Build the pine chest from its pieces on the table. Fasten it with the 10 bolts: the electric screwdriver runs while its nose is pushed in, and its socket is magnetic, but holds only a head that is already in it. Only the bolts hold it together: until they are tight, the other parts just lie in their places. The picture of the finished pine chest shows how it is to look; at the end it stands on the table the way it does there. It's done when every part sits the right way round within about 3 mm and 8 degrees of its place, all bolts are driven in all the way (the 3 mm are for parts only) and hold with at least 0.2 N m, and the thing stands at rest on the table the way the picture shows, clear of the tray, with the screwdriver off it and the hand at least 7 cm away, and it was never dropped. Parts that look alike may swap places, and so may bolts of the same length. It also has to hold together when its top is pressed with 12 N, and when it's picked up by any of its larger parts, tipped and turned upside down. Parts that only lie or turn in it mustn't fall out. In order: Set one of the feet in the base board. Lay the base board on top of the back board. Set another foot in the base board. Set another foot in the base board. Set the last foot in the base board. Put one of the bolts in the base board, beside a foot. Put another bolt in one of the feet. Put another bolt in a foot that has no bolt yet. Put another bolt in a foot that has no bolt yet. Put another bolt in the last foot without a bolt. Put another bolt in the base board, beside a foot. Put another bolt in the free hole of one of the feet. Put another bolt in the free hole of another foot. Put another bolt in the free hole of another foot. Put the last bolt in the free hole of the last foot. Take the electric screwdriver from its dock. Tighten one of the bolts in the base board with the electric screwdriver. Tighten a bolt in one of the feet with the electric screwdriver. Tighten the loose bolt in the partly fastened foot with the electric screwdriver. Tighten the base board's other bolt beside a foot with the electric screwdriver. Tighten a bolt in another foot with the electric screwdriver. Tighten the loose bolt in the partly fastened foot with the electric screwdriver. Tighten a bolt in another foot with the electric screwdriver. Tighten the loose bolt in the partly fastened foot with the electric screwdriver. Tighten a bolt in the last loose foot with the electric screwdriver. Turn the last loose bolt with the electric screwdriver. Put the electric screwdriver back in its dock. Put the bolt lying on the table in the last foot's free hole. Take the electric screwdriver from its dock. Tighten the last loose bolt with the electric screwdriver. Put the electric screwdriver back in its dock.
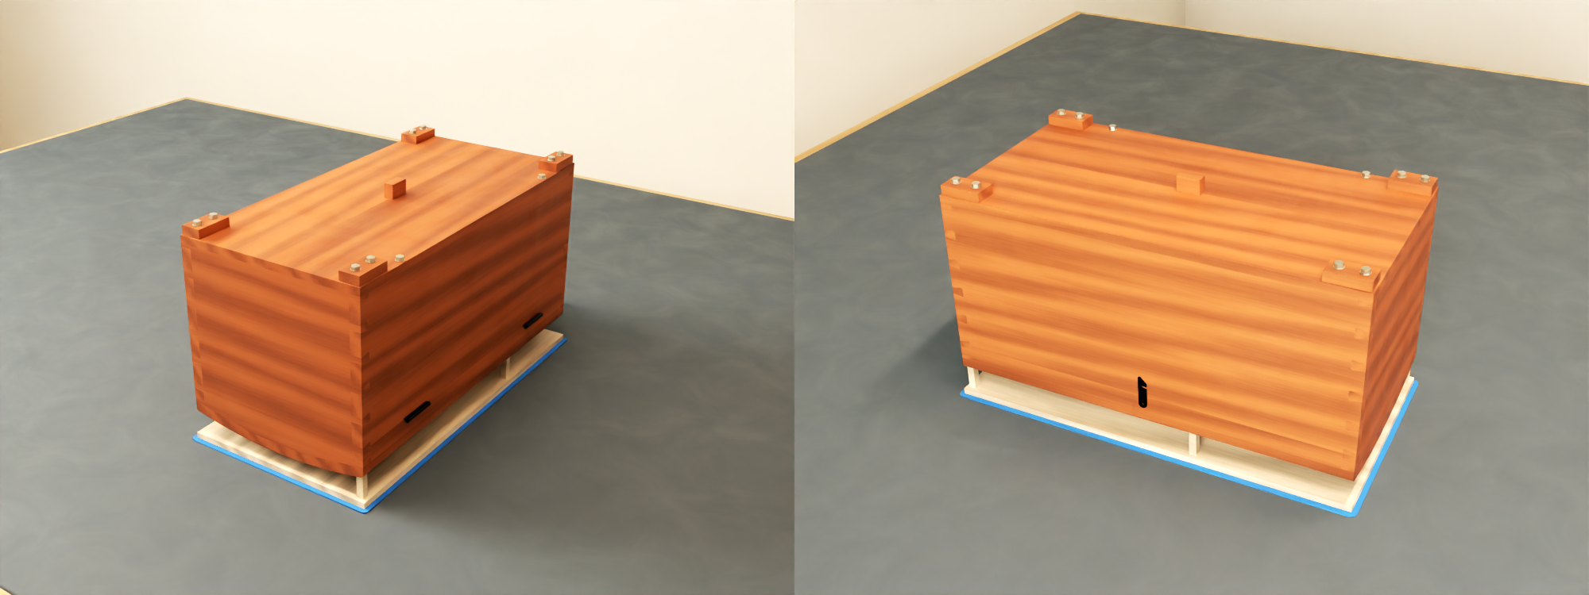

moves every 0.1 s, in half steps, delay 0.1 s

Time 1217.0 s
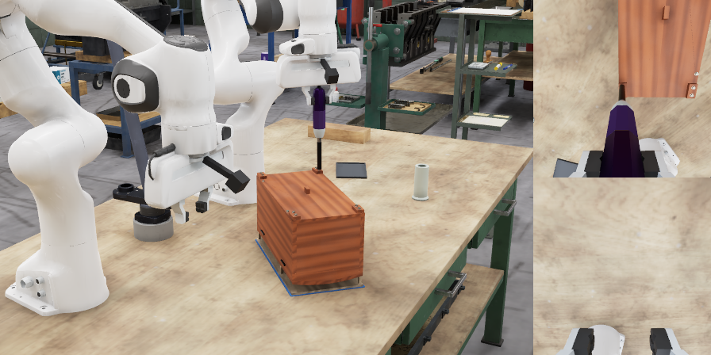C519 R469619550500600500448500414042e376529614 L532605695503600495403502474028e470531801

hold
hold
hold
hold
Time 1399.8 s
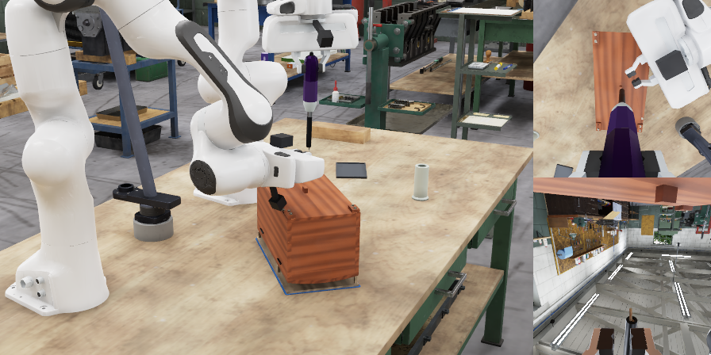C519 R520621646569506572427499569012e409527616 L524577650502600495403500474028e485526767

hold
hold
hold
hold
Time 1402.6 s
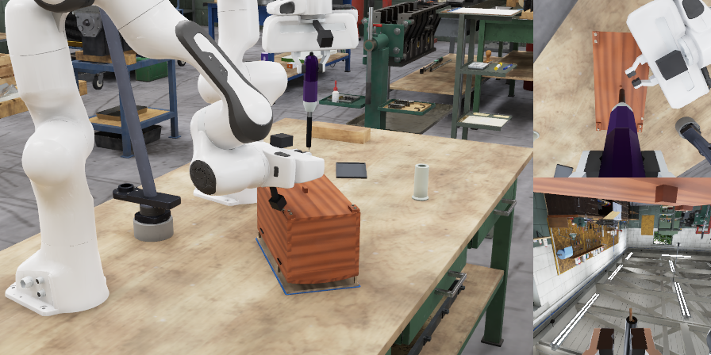C519 R520621646569506572427499569012e409527616 L524577650502600495403500474028e485526767

hold
hold
hold
hold
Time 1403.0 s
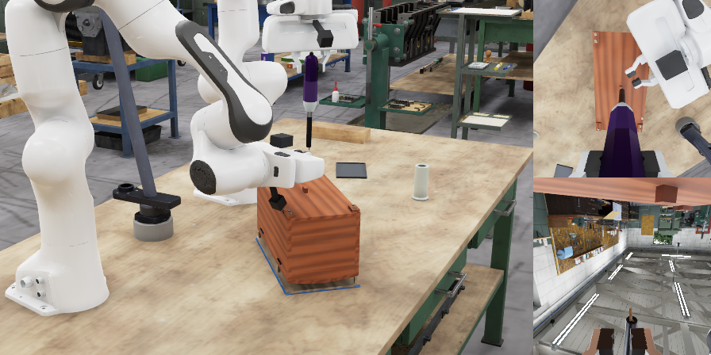C519 R520621646569506572427499569012e409527616 L524577650502600495403500474028e485526767

hold
hold
hold
hold
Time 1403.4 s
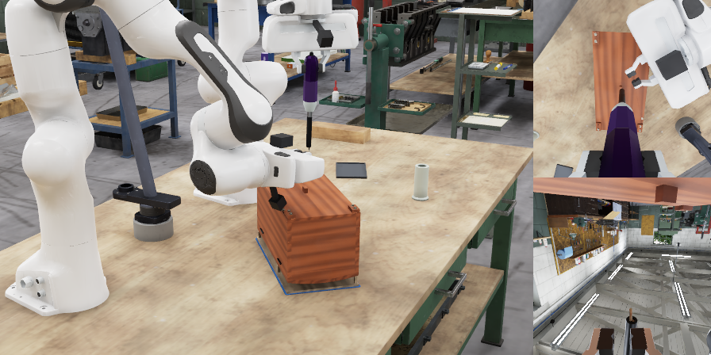C519 R520621646569506572427499569012e409527616 L524577650502600495403500474028e485526767

hold
hold
hold
hold
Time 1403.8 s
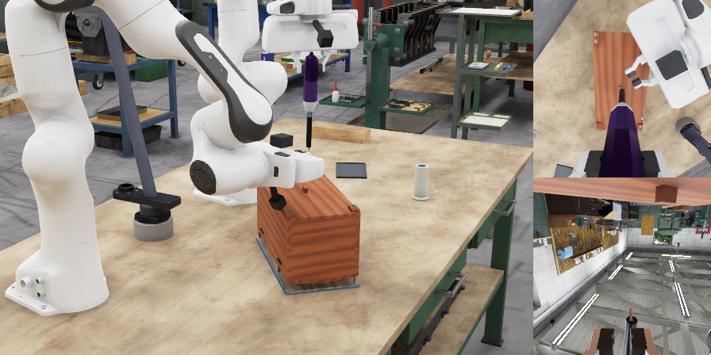C519 R520621646569506572427499569012e409527616 L524577650502600495403500474028e485526767

hold
hold
hold
hold
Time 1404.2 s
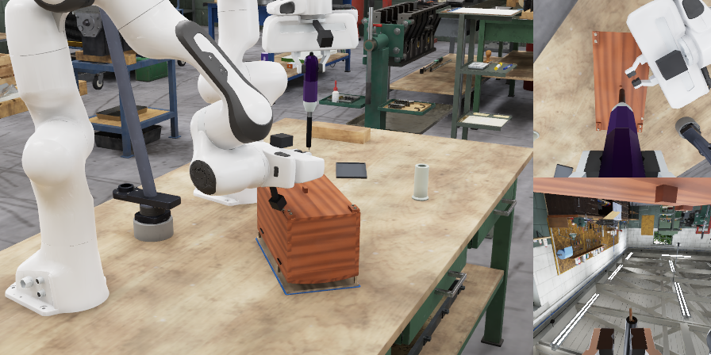C519 R520621646569506572427499569012e409527616 L524577650502600495403500474028e485526767

hold
hold
hold
hold
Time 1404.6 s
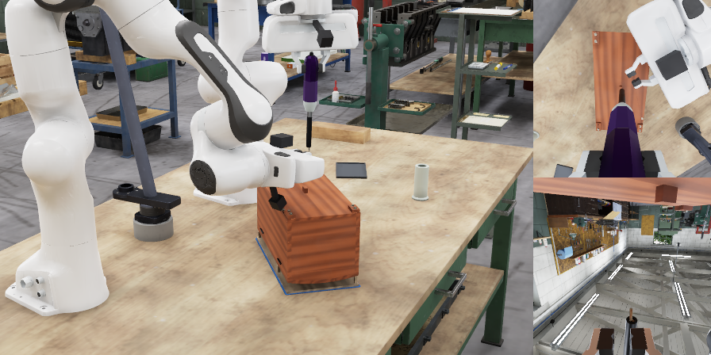C519 R520621646569506572427499569012e409527616 L524577650502600495403500474028e485526767

hold
hold
hold
hold
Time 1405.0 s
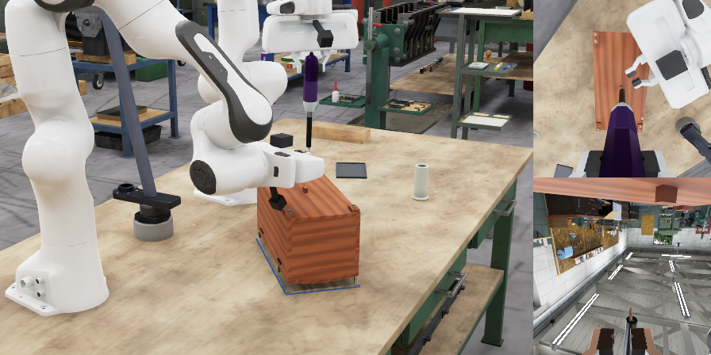C519 R520621646569506572427499569012e409527616 L524577650502600495403500474028e485526767

hold
hold
hold
hold
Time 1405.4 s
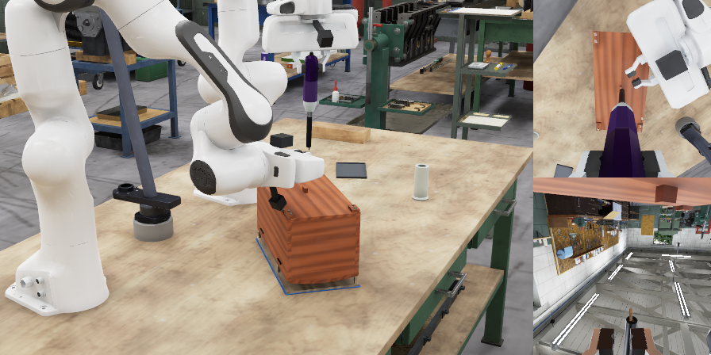C519 R520621646569506572427499569012e409527616 L524577650502600495403500474028e485526767

hold
hold
hold
hold
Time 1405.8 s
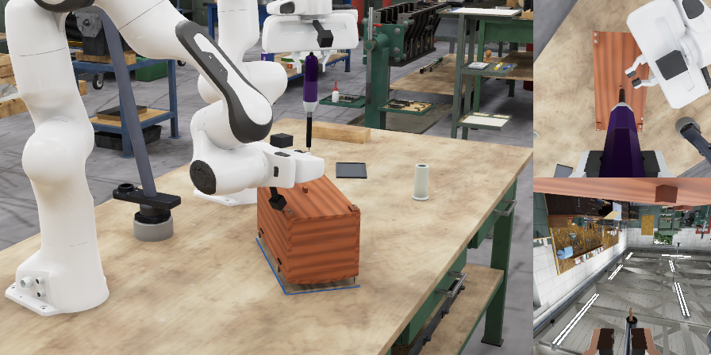C519 R520621646569506572427499569012e409527616 L524577650502600495403500474028e485526767

hold
hold
hold
hold
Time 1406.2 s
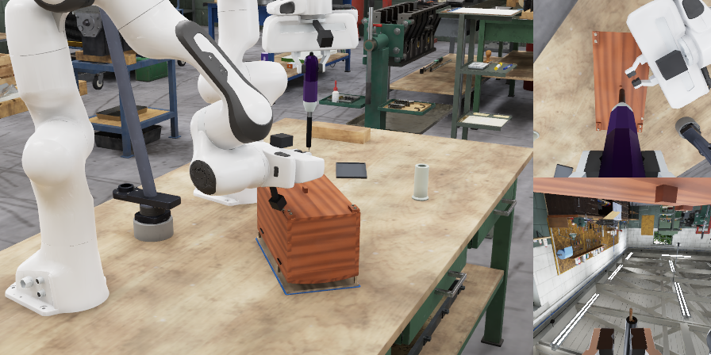C519 R520621646569506572427499569012e409527616 L524577650502600495403500474028e485526767

hold
hold
hold
hold
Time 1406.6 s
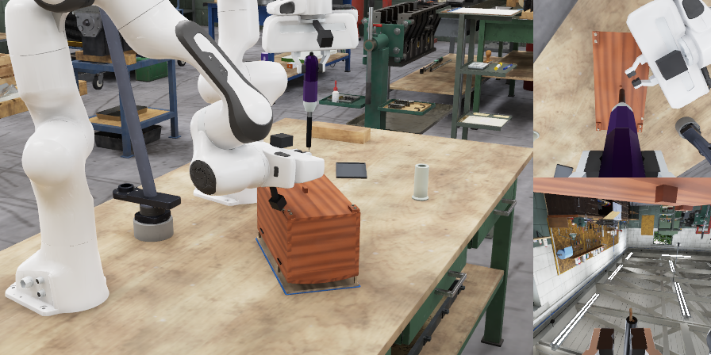C519 R520621646569506572427499569012e409527616 L524577650502600495403500474028e485526767

hold
hold
hold
hold
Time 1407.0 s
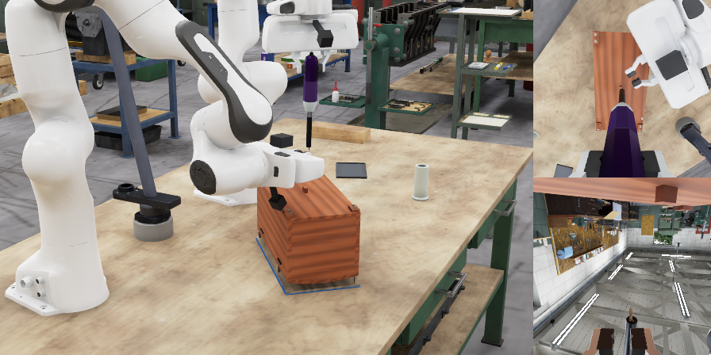C519 R520621646569506572427499569012e409527616 L524577650502600495403500474028e485526767

hold
hold
hold
hold
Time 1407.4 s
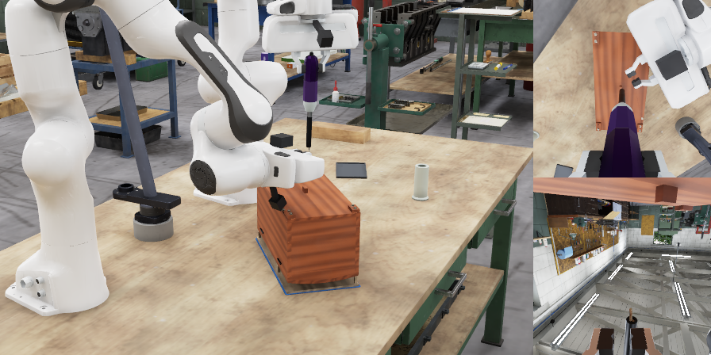C519 R520621646569506572427499569012e409527616 L524577650502600495403500474028e485526767

hold
hold
hold
hold
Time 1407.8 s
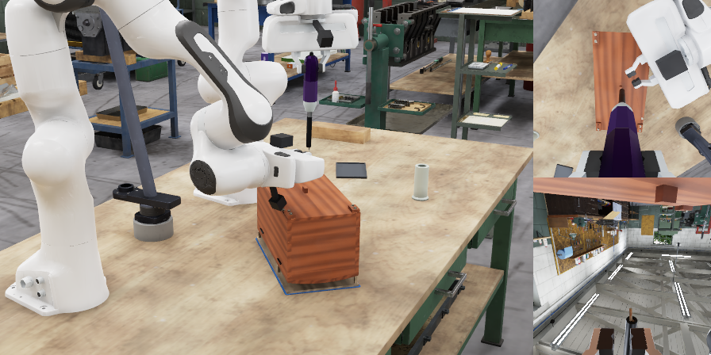C519 R520621646569506572427499569012e409527616 L524577650502600495403500474028e485526767

hold
hold
hold
hold
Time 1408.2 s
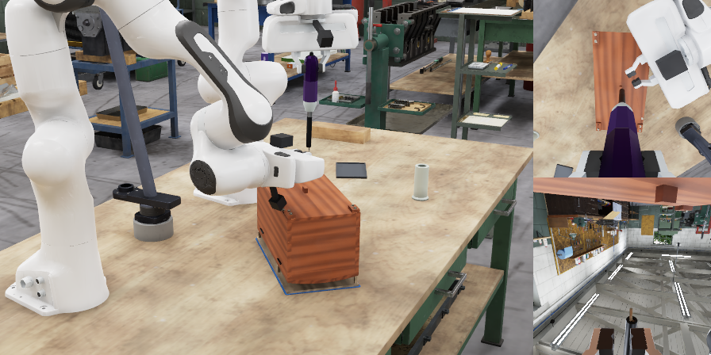C519 R520621646569506572427499569012e409527616 L524577650502600495403500474028e485526767

hold
hold
hold
hold
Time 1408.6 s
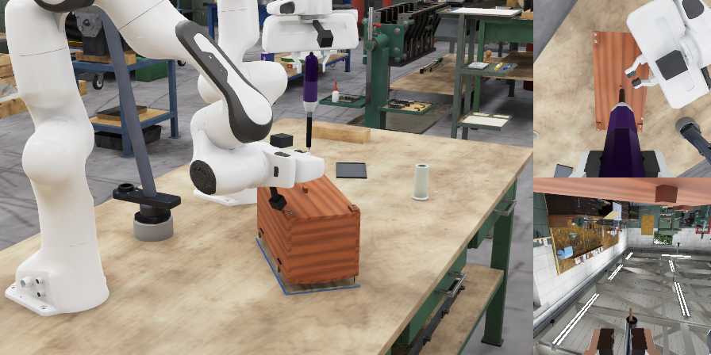C519 R520621646569506572427499569012e409527616 L524577650502600495403500474028e485526767

hold
hold
hold
hold
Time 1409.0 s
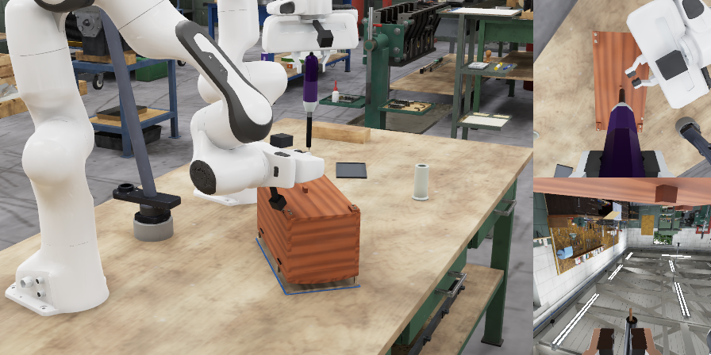C519 R520621646569506572427499569012e409527616 L524577650502600495403500474028e485526767

hold
hold
hold
hold
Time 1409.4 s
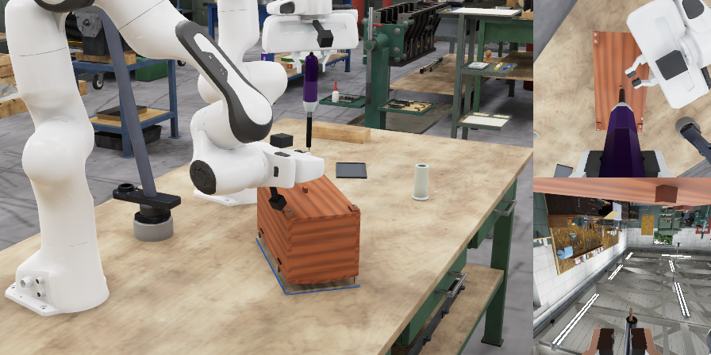C519 R520621646569506572427499569012e409527616 L524577650502600495403500474028e485526767

hold
hold
hold
hold
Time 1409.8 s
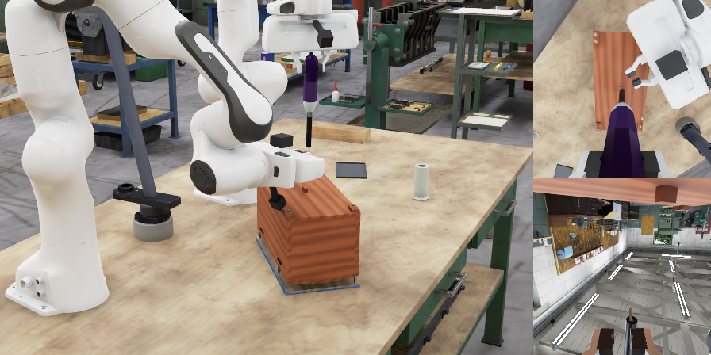C519 R520621646569506572427499569012e409527616 L524577650502600495403500474028e485526767

hold
hold
hold
hold
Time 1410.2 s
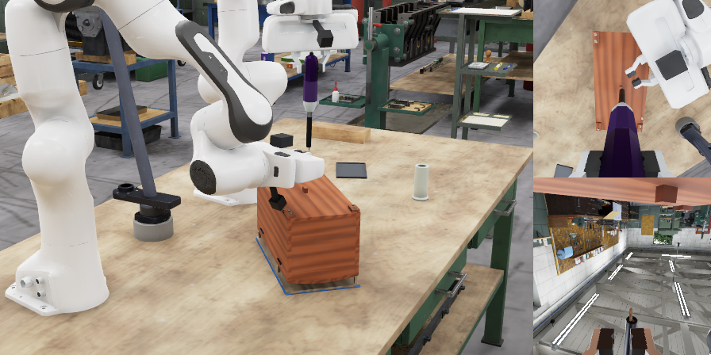C519 R520621646569506572427499569012e409527616 L524577650502600495403500474028e485526767

hold
hold
hold
hold
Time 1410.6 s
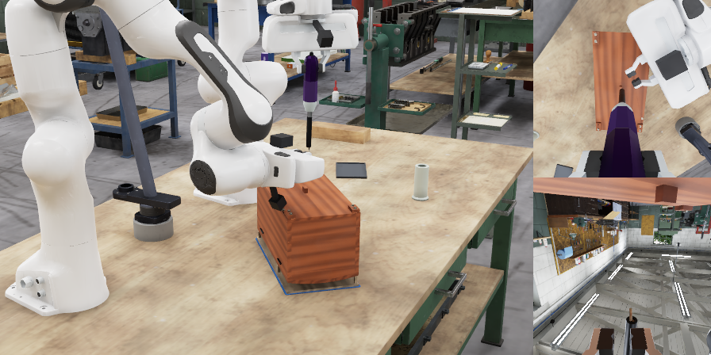C519 R520621646569506572427499569012e409527616 L524577650502600495403500474028e485526767

hold
hold
hold
hold
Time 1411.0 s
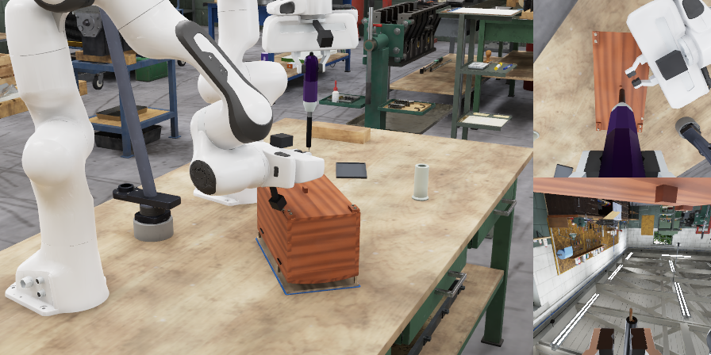C519 R520621646569506572427499569012e409527616 L524577650502600495403500474028e485526767

hold
hold
hold
hold
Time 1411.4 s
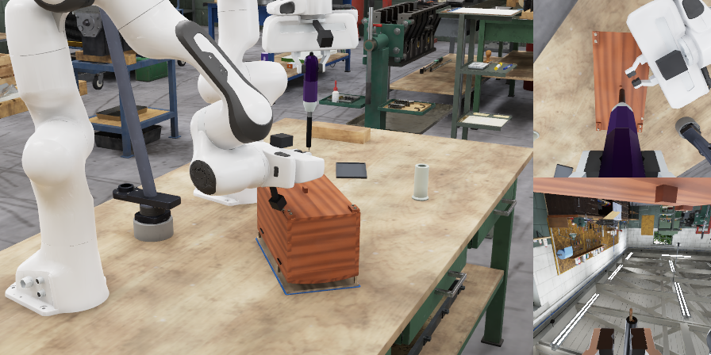C519 R520621646569506572427499569012e409527616 L524577650502600495403500474028e485526767

hold
hold
hold
hold
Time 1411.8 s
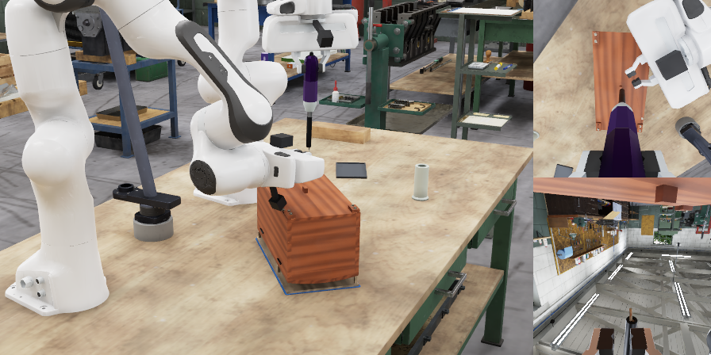C519 R520621646569506572427499569012e409527616 L524577650502600495403500474028e485526767

hold
hold
hold
hold
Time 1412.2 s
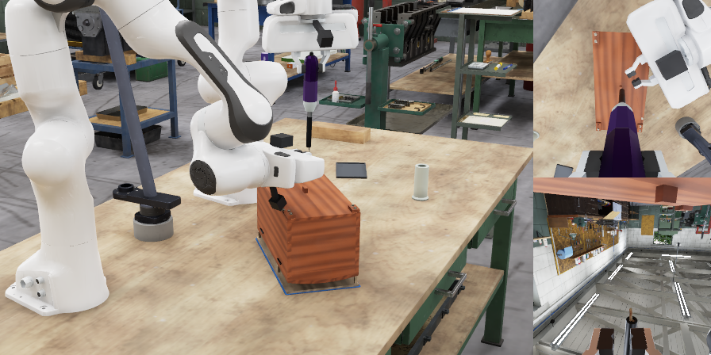C519 R520621646569506572427499569012e409527616 L524577650502600495403500474028e485526767

hold
hold
hold
hold
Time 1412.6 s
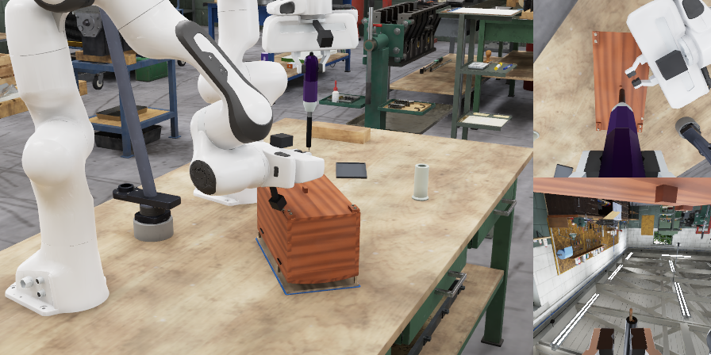C519 R520621646569506572427499569012e409527616 L524577650502600495403500474028e485526767

hold
hold
hold
hold
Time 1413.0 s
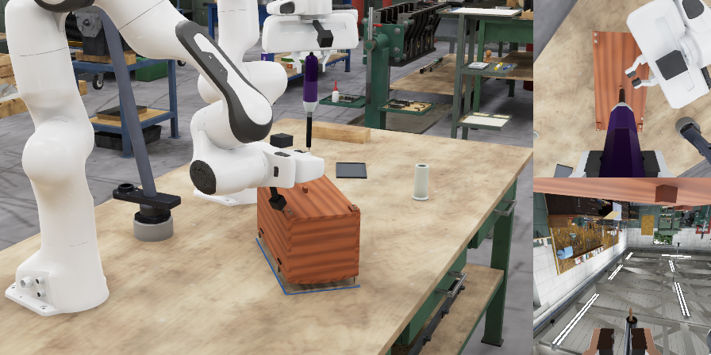C519 R520621646569506572427499569012e409527616 L524577650502600495403500474028e485526767

hold
hold
hold
hold
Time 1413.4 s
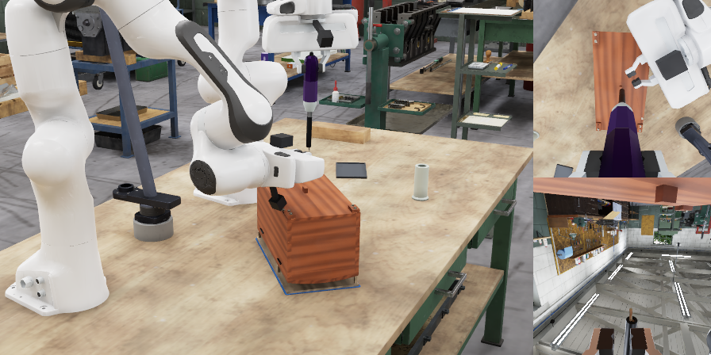C519 R520621646569506572427499569012e409527616 L524577650502600495403500474028e485526767

hold
hold
hold
hold
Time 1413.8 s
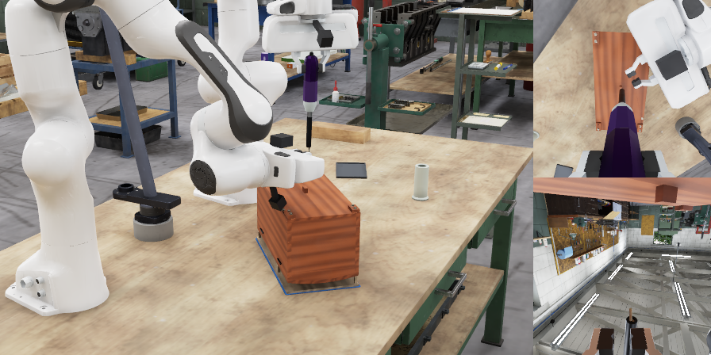C519 R520621646569506572427499569012e409527616 L524577650502600495403500474028e485526767

hold
hold
hold
hold
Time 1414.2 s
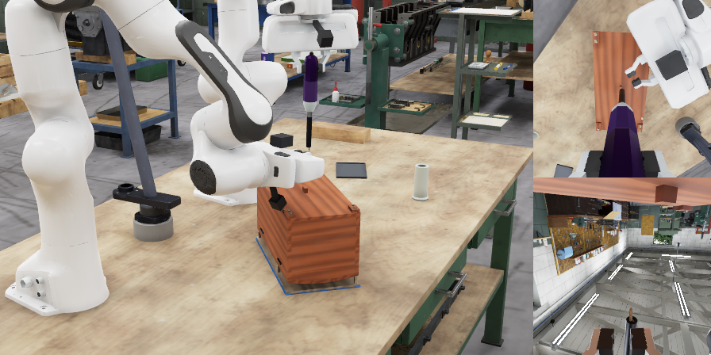C519 R520621646569506572427499569012e409527616 L524577650502600495403500474028e485526767

hold
hold
hold
hold
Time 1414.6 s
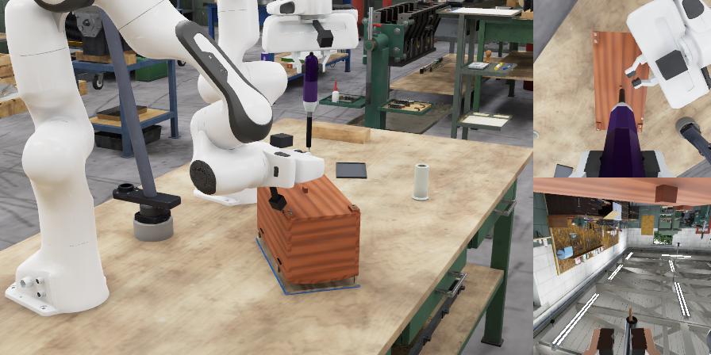C519 R520621646569506572427499569012e409527616 L524577650502600495403500474028e485526767

hold
hold
hold
hold
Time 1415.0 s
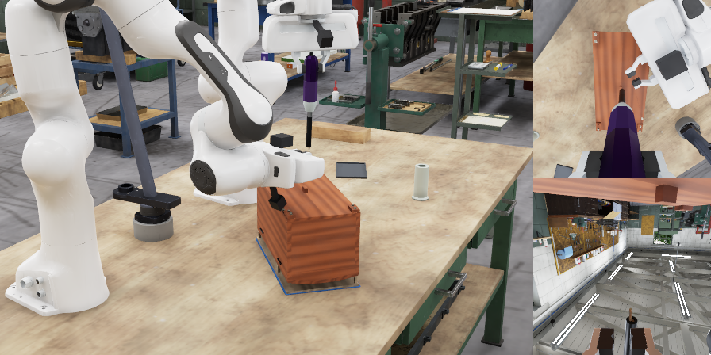C519 R520621646569506572427499569012e409527616 L524577650502600495403500474028e485526767

hold
hold
hold
hold
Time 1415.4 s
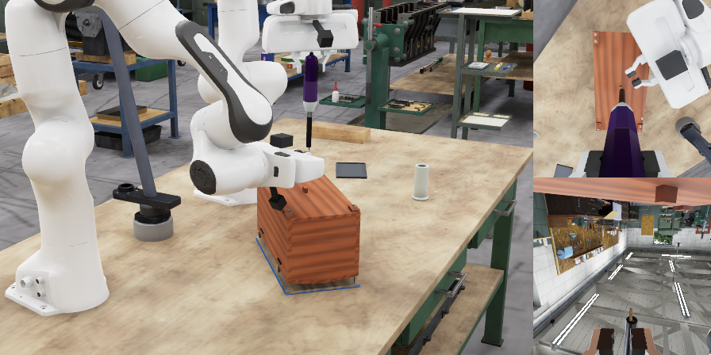C519 R520621646569506572427499569012e409527616 L524577650502600495403500474028e485526767

hold
L500498500500498500500
L500498500500494500500
L500496500499488499500
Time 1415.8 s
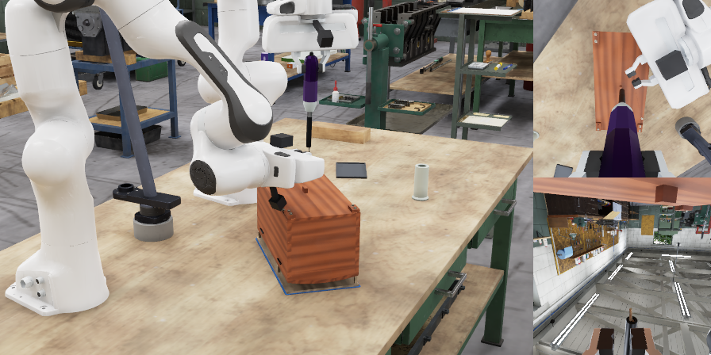C519 R520621646569506572427499569012e409527616 L524577649502600495404500473028e485526767

L500496500499480499500
L500496500496474498500
L501496501496468498500
L501496501495464497500
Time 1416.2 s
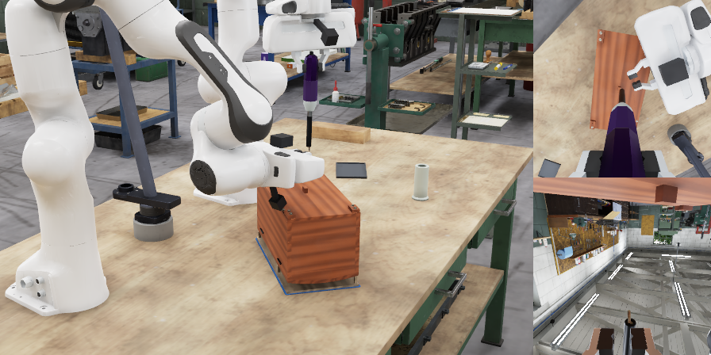C519 R520621646569506572427499569012e409527616 L524577650504600493409500458028e484526768

L501496501495462497500
L501496501496464498500
L500494500497470497500
L500496500499478499500
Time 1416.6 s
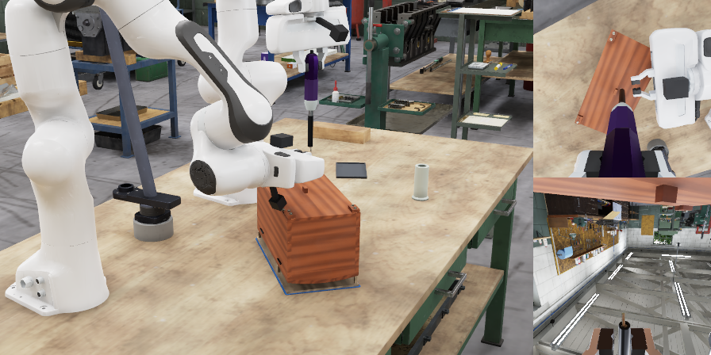C519 R520621646569506572427499569012e409527616 L524576650508599492424500434028e483526769

L500496500499486499500
L501498501499492499500
L500498500500496500500
L500498500
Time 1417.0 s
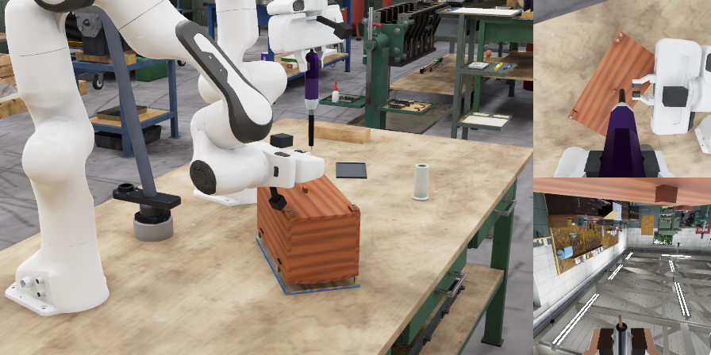C519 R520621646569506572427499569012e409527616 L524576650510599492431501427028e483526769

hold
hold
hold
hold
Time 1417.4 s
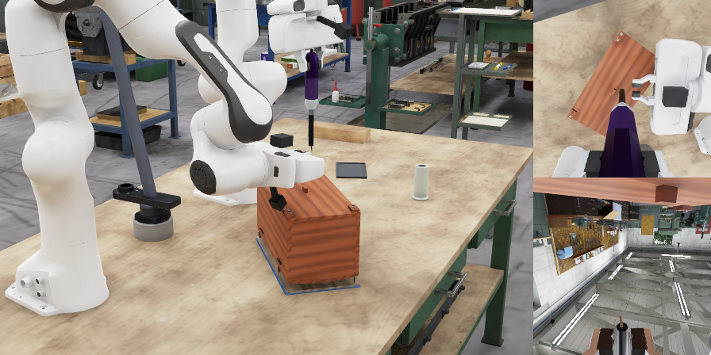C519 R520621646569506572427499569012e409527616 L524576650509599492431500427028e483526769

hold
hold
hold
hold
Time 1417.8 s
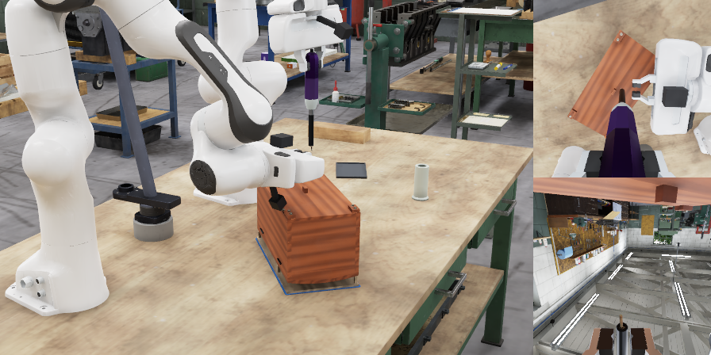C519 R520621646569506572427499569012e409527616 L524576650509599492431500427028e483526769

hold
hold
hold
hold
